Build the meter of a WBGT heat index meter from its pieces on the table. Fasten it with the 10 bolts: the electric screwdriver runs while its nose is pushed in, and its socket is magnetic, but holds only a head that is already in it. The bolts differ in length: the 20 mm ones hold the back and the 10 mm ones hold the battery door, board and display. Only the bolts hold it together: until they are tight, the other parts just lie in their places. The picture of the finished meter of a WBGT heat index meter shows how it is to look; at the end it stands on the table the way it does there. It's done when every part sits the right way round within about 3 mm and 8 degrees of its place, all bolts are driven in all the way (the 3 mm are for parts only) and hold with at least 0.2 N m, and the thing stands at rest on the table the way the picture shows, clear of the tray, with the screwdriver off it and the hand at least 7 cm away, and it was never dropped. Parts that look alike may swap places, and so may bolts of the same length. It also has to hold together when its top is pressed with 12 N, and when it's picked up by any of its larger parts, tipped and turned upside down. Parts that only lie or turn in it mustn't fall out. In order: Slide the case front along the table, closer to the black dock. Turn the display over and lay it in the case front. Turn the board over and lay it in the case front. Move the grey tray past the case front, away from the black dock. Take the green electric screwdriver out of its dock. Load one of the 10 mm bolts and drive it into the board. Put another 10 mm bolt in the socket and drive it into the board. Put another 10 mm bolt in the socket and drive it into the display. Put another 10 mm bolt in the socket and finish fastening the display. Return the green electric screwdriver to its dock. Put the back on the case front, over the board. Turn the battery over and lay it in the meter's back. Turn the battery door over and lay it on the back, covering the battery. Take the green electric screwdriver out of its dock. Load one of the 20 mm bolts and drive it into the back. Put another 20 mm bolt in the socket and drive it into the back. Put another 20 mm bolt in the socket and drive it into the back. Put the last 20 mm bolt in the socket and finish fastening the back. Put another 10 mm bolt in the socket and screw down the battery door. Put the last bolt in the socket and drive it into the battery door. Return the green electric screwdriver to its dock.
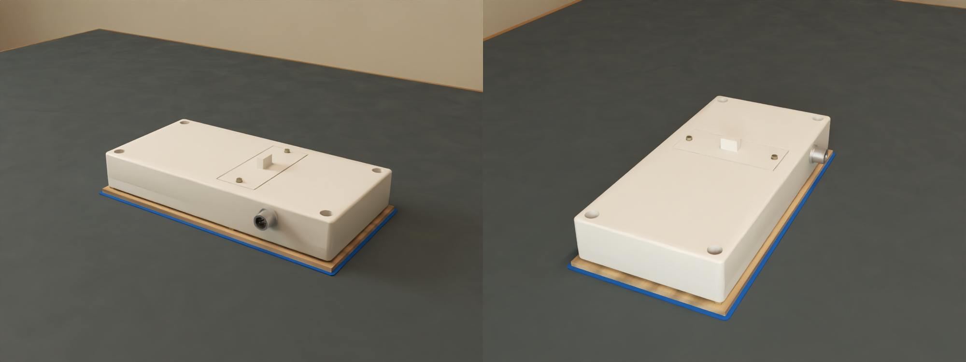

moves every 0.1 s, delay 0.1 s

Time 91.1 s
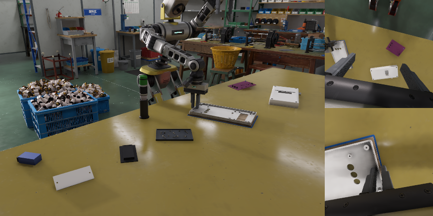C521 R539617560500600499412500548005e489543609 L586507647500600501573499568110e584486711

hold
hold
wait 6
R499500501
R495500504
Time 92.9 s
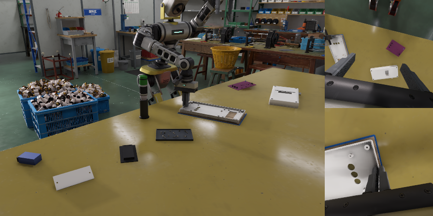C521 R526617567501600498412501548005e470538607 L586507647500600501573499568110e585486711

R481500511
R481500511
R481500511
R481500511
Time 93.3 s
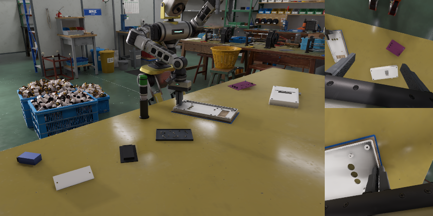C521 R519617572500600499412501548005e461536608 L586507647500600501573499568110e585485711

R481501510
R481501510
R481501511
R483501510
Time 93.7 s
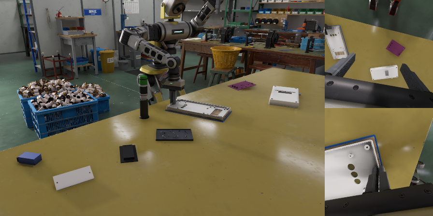C521 R511617576501600498412501548005e452535610 L586507647500600501573499568110e585485711

R486500508
R492500505
R498500501
hold
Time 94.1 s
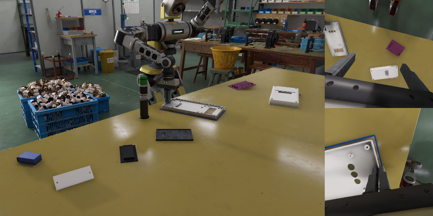C521 R505617579500600498412501548005e446535612 L586507647500600501573499568110e585485711

R501500499
hold
hold
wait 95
R500500500500500500517
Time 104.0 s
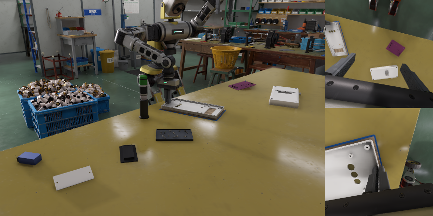C521 R505617579500600499412500548005e446535612 L586507647500600501573499568110e585485711

hold
R500501501
hold
R500495500
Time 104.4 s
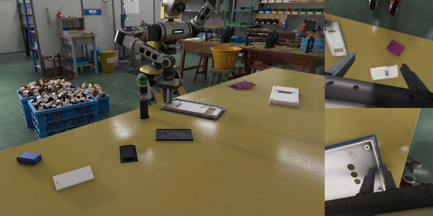C521 R505617579500600499412500548022e446535612 L586507647500600501573499568110e585485711

R500486500
R501478501
R501473503
R505470508
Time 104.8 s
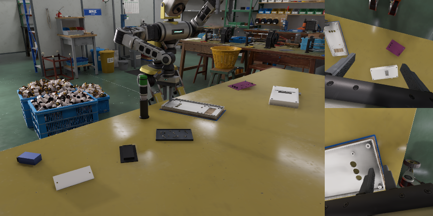C521 R505612579500600499412500548022e445534612 L586507647500600501573499568110e585485711

R509469517
R513472527
R516478534e501491501
R518485539 Le498502499
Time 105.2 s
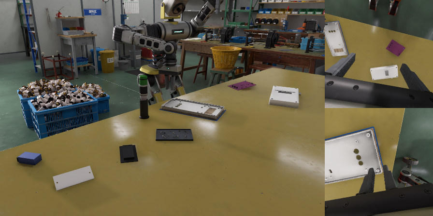C521 R509599587500600499412501548022e443531614 L586507647500600501573499568110e585485711

R520490541
R522493542
R522496542
R520496540
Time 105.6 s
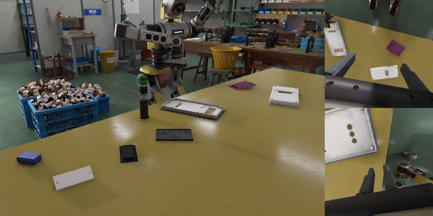C521 R517594604500600499412501548022e446527612 L586507647500600501573499568110e585485711

R518494537
R514494529
R509495519
R505497510
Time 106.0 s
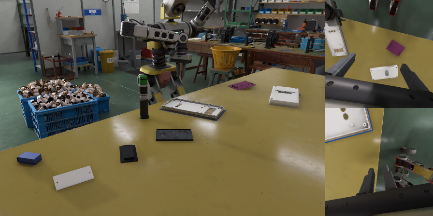C521 R525591620500600499412500548022e454525610 L586507647500600501573499568110e585485711

R502499504
R500500501
hold
hold
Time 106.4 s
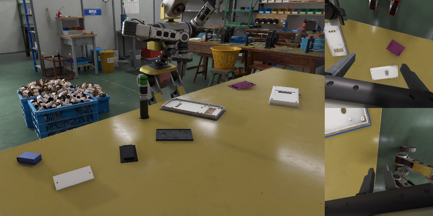C521 R526591623500600499412500548022e456524610 L586507647500600501573499568110e585485711

hold
B500500498
R498500500500501500500 L498500498 B500500493
R494500499500502500500 L495500496500502500500 B500500485
R490500498500502500500 L492500493500503500500e488500493 B500500477
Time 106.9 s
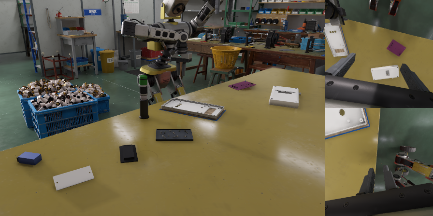C521 R524591623500600499413500550022e455524610 L584507646500600501575499567110e584486710

R488500498500503500500 L490500491500503500500 B500500470
R488500499500503500500 L490500491500503500500e482501491 B500500463
R488500499500503500500 L490501492500503500500 B500500457
R488500499500503500500 L490499493500503499500e479501493 B500500450
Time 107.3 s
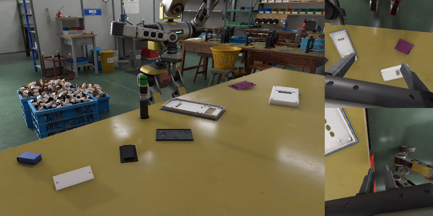C521 R508591621500600499421500561022e439526617 L572507635500600501583499555110e576486700

R489500500500503500500 L490500494500503500500e475501494 B500500444
R489500501500503500500 L467494494497513500500 B500500439
R490500502500503500500 L468495497497513500500 B500500434
R491500502500502500500 L483499499499506499500 B500500430
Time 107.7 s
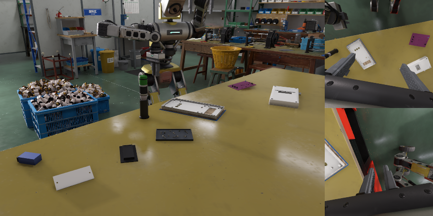C521 R485591623500600499437501577022e417527633 L544506623500600498596500527110e559487687

R493500502500502500500 L496502498 B500500426
R494500502500502500500 L486507494498500500500 B500500423
R494500502500502500500 L486506496498501500500 B500500420
R495500502 L494502500 B500500419
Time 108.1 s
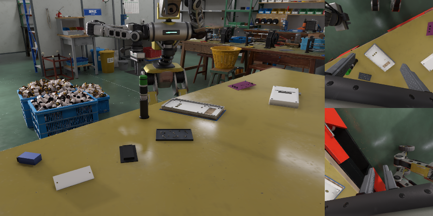C521 R459591631500600499457501590022e395528658 L515507617500600497600500504110e544489676

R504499499500500501500 L505501499500500501500 B500500500
R500500500 L499501500
R496501501 L494500501500501500500
R499500501 L500500500
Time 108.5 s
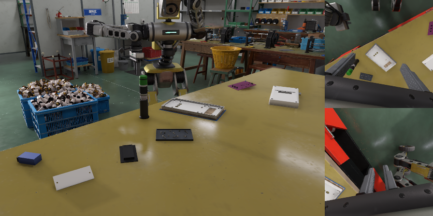C521 R460591631500600499457501590022e394528660 L516507617500600497600500504110e543489675

R502499500 L502501499500500500500
R502500499 L501500500
hold
R500500500
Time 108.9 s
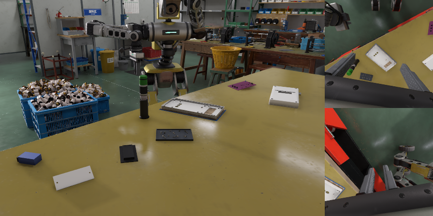C521 R460591631500600499457501590022e394528659 L516507617500600497600500504110e543489675

hold
hold
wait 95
L503501499500498500500
L506502499501495500500
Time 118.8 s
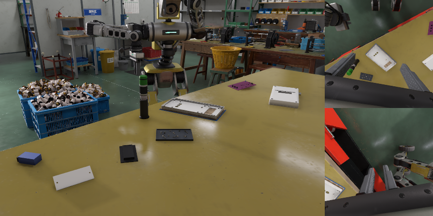C521 R460591631500600499457501590022e394528660 L516507617500600497600500504110e543489676

L510503498502492500500
L514506497503489500500
L518508497503485501500
L521509497503483501500
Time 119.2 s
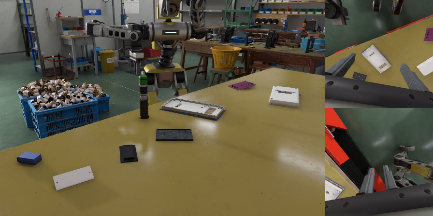C521 R460591631500600499457501590022e394528660 L521509616500600500598500518110e547488675

L524510498504480500500e524498497
L526512499505478499500
L529514500505476499500e530499498
L531515502504474499500
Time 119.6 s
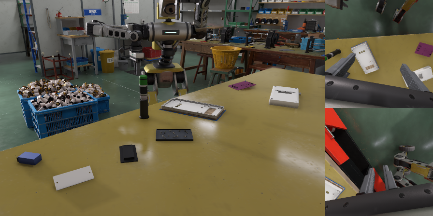C521 R460591631500600499457501590022e394528660 L532514615499600506588498548110e557487674

L532517503504473498500e536501501
L532518505504472498500
L531519507504472498500e539505503
L531518511504471497500e541507505
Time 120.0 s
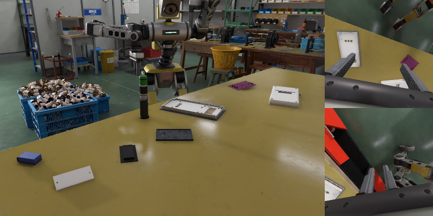C521 R460591631500600499457501590022e394528660 L546522617498599512561492579110e572486675

L531520512503470497500e541508507
L529520513502470497500e541509511
L528520516501470497500e540511513
L526520517500470497500e539513515
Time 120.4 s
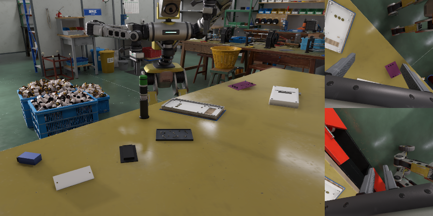C521 R460591631500600499457501590022e394528660 L559531623497599514520487597110e590490678

L524519518499470497500e538514516
L522518519498470497500e536515518
L521517520498471498500e534516520
L518516520497472499500e532517521
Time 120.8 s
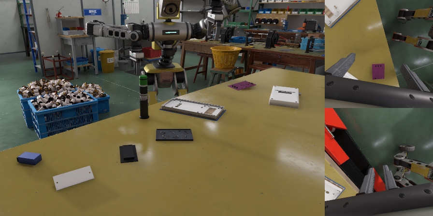C521 R460591631500600499457501590022e394528660 L570539632495599510475489596110e607496686

L516515519496473499500e529517521
L514515519496474500500e526518522
L512513518496475501500e523517522
L511512518495476501500e520517522
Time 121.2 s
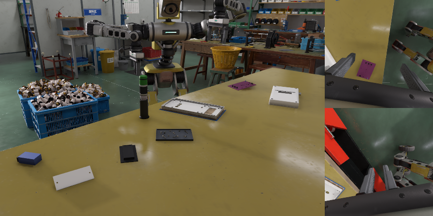C521 R460591631500600499457501590022e394528660 L576546640494600501439495579110e620503695

L509510517495478501500
L507509515496480501500e514514519
L506508513496482501500
L505508512496485502500
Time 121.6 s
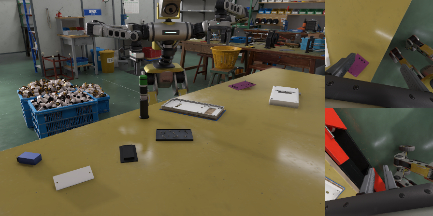C521 R460591631500600499457501590022e394528660 L580550647494599492417499555110e628510705

L504506510497487502500e508511514
L503504508498489501500
L502503506498492501500
L501502505498495501500
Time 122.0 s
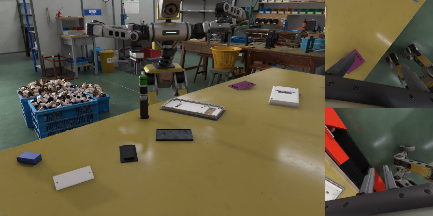C521 R460591631500600499457501590022e394529660 L582553651494599485408500539110e631514711

hold
hold
hold
hold
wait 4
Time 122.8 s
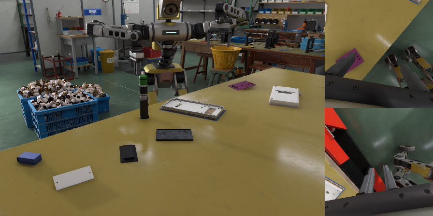C521 R460591631500600499457501590022e394529660 L582553652493598484407500536110e632515713

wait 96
R499500500 L499500499 B500500495
R496500502500501500500 L497500497500501500500 B500500486
R491500505500503500500 L493500493500502500500 B500500476
R487500507500504500500 L489500491500504500500 B500500466
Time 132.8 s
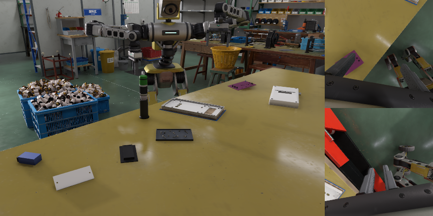C521 R456591633500600499461501592022e393529662 L579553649493598484408499540110e631515710

R486500507500504500500 L487500490500504500500 B500500456
R486500508500504500500 L487500490500504500500 B500500447
R487500509500504500500 L487500491500504500500 B500500440
R489500509500504500500 L488500493500504500500 B500500434
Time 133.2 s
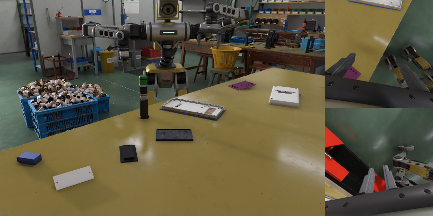C521 R438591645500600499480501598022e382532685 L561553636490598486418499557110e625513689

R492500508500503500500 L489500495500503500500 B500500429
R493500507500503500500 L491500496500503500500 B500500425
R494500507 L492500497 B500500422
R496500505500502500500 L494500498500502500500 B500500421
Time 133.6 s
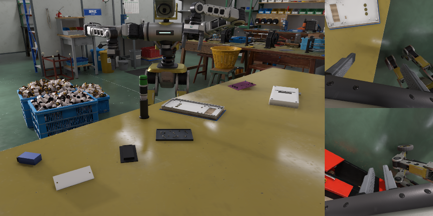C521 R418591666500600499507501600022e374534719 L535553624486599490436499577110e610512661

R498500503 L496500499 B500500421
B500500423
R501500499 L501500500 B500500426
R502500497501499500500 L504500500499499500500 B500500431
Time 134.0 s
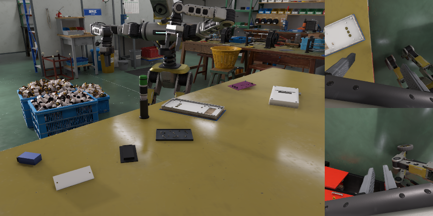C521 R405591690499600499532501595022e376535753 L508553620484599494458499591110e589511637

R502500494501498500500 L507500500499498500500 B500500437
R503500492500498500500 L509500500500497500500 B500500444
R503500490500497500500 L511500499500497500500 B500500452
R503500488500497500500 L513500498500497500500 B500500461
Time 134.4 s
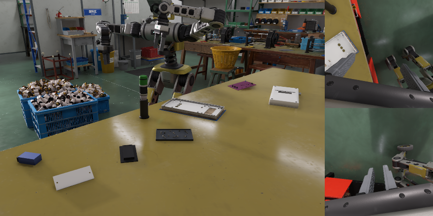C521 R401591706499600499546501589022e382534774 L491553622484599496472500596110e572512623

R503500486500496500500 L514500498500496501500 B500500471
R503500484500496500500 L515500498500496501500 B500500481
R503500483500496500500 L516500497500496500500 B500500491
R503500484500496500500 L516500497500496500500
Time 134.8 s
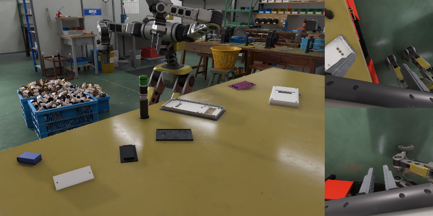C521 R400591708499600500548501588022e384531779 L489553622483598496474500597110e567514618

R503500487500496500500 L514500498500496500500
R502500492500497500500e497493490 L509500499
R501500496 L504500499500499499500
hold
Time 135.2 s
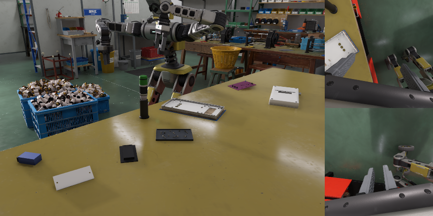C521 R401591703500600500544500590022e382529772 L494553621483598495470500595110e572515620

L501501500
hold
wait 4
B503500500
B509500500
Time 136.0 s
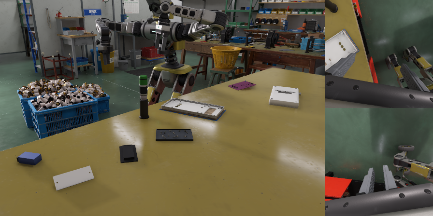C521 R401591703499600500544501590022e382528772 L494553621484599495470500595110e573515620

B516500500
B523500501
B529500501
B536500501
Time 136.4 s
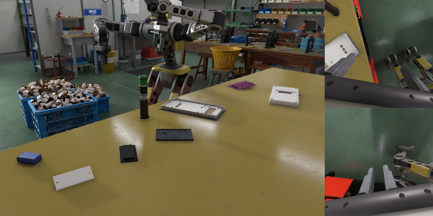C521 R398591698499600500544501590022e379528767 L490553616484599495470500595110e569515615

B542500500
B547500500
B552500501
R500500499 L501500500 B556500501
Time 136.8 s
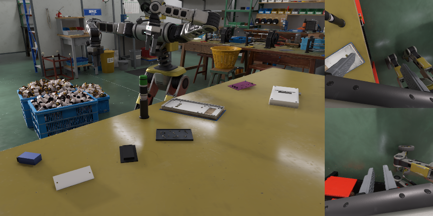C521 R387591684499600500544501590022e368528753 L480553602484599495469500595110e558515601

B560500501
B564500501
B567500502
B569500501
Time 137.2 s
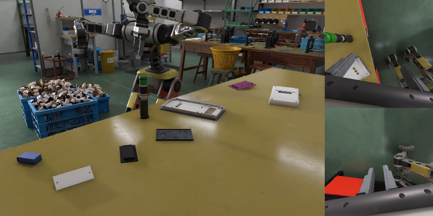C521 R371591662499600500543501590022e352528731 L464553581484599495469500595110e543515580

B571500501
B572500501
B572500502
B572500501
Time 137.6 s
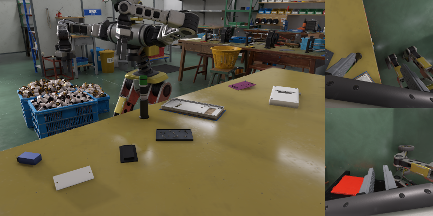C521 R352591637500600500543500590022e333528706 L446553556484599495469500595110e525515556

B571500501
B569501501
R501500500 B567501501
R501500500 B564500501
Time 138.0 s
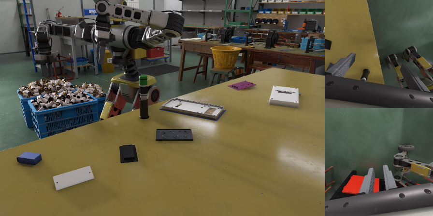C521 R334591611500600500543500591022e314528680 L428553531484599495468500595110e507515531

B560500501
B556500501
B552500501
L500500500 B547500501
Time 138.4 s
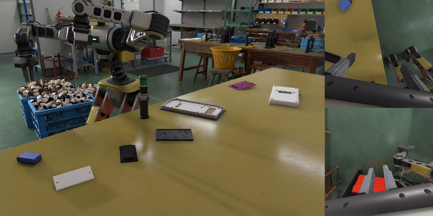C521 R318591590500600500542500591022e298528658 L412553510484599495468500595110e491515510

B541500501
B535500501
R500500501 B529500501
B522500500
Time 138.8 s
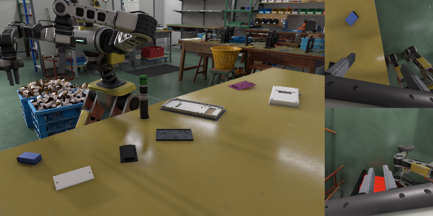C521 R307591574500600500542500591022e287528643 L401553495484599495468500595110e480515495

B516500500
R500499501 L500500501 B509500500
B503500502
R501499498500499500500 L503500500500499500500 B500500510
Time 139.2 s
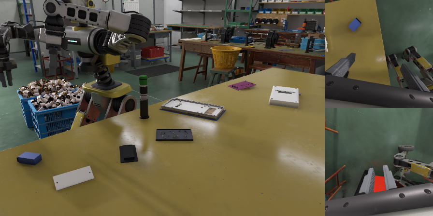C521 R303591568500600500542500591022e282528637 L397553488484599495468500595110e476515489

R503500492500498500500 L509499500500498500500 B499500523
R505500485500496500500 L516500498500496500500 B500500537
R507500481500495500500 L520500499500495500500 B500500548
R508500481500494500500 L520500500500494500500 B501500558
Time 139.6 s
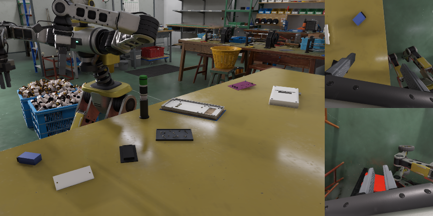C521 R306591559500600500533500594022e280527625 L408553488485599493459500591110e486517495

R507500484500495500500 L518500502500495500500 B500500566
R507500487500496500500 L515500502500496500500 B500500571
R507500490500497500500 L512500503500497500500 B500500574
R505500494499498500500 L508500503500498500500 B500500574
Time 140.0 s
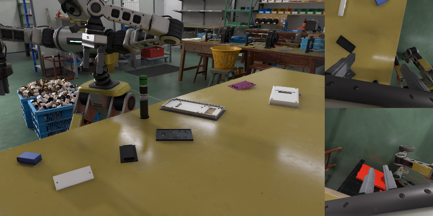C521 R319591533500600500507500600022e278526591 L436553492487598489436500577110e509520517

R502500497 B500500572
R499500501 L499500500 B500500567
R496500503500501500500 L495500497500501499500 B500500559
R492500506500503500500 L491500495500503499500 B500500550
